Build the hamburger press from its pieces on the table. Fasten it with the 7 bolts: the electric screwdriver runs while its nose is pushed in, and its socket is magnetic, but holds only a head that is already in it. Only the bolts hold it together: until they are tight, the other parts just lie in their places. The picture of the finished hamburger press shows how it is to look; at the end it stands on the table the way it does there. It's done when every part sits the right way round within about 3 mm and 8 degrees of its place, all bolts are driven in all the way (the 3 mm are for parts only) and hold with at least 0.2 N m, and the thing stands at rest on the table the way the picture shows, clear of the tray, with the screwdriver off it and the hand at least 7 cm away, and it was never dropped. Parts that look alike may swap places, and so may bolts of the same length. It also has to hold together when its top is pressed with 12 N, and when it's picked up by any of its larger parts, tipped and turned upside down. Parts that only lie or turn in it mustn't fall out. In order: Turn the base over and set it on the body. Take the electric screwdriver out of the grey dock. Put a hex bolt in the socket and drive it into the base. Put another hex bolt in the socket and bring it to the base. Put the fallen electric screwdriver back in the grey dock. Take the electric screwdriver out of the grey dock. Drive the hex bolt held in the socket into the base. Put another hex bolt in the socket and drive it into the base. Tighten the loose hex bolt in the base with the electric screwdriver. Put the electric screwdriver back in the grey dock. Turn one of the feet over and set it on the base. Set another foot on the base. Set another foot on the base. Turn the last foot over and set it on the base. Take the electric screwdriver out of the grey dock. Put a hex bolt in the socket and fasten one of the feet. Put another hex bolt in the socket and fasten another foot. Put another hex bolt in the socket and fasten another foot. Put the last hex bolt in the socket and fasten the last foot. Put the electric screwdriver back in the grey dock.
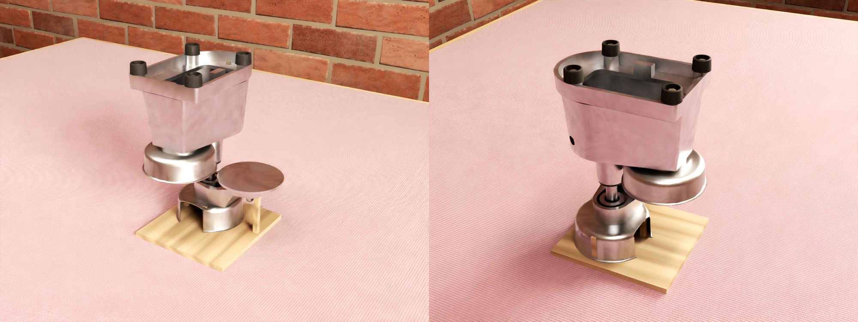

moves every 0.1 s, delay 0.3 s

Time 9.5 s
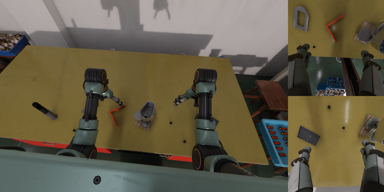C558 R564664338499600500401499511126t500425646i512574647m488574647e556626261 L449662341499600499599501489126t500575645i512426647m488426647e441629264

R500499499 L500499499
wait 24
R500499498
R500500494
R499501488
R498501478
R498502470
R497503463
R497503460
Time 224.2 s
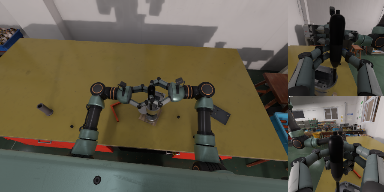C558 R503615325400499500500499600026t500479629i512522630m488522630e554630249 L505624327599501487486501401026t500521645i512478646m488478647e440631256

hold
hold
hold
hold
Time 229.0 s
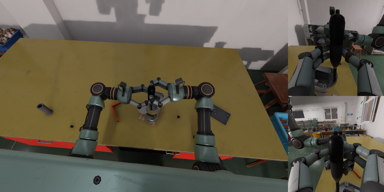C558 R503615325400499500500499600026t500479628i512522630m488522630e554630249 L505625327599500487487501401026t500521645i512478646m488478647e440631256

hold
hold
hold
hold
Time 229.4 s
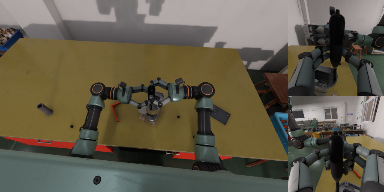C558 R503615325400499500500499600026t500479628i512522630m488522630e554630249 L505625327599501487487501401026t500521645i512478646m488478647e440631256

hold
hold
hold
hold
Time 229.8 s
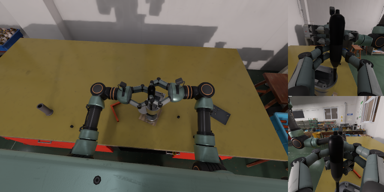C558 R503615325400499500500499600026t500479628i512522630m488522630e554630249 L505625327599501487487501401026t500521645i512478646m488478647e440631256

hold
hold
hold
hold
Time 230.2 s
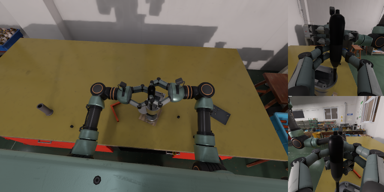C558 R503615325400499500500499600026t500479628i512522630m488522630e554630249 L505625327599501487487501401026t500521645i512478646m488478647e440631256

hold
hold
Lm500520493
hold
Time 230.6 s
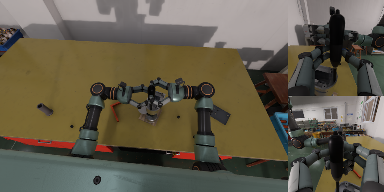C558 R503615325400499500500499600026t500479628i512522630m488522630e554630249 L505625327599501487487501401026t500521645i512478646m488478647e440631256

hold
hold
hold
hold
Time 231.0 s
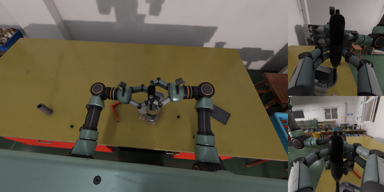C558 R503615325400499500500499600026t500479628i512522630m488522630e554630249 L505625327599501487487501401026t500521645i512478646m488478647e440631256

hold
hold
hold
hold
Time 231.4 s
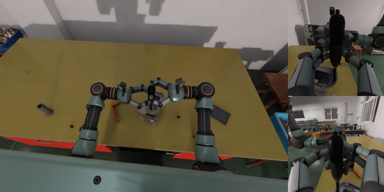C558 R503615325400499500500499600026t500479628i512522630m488522630e554630249 L505625327599501487487501401026t500521645i512478646m488478647e440631256

hold
hold
hold
hold
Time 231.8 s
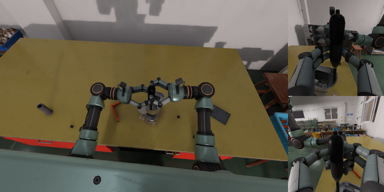C558 R503615325400499500500499600026t500479628i512522630m488522630e554630249 L505625327599501487487501401026t500521645i512478646m488478647e440631256

hold
hold
hold
hold
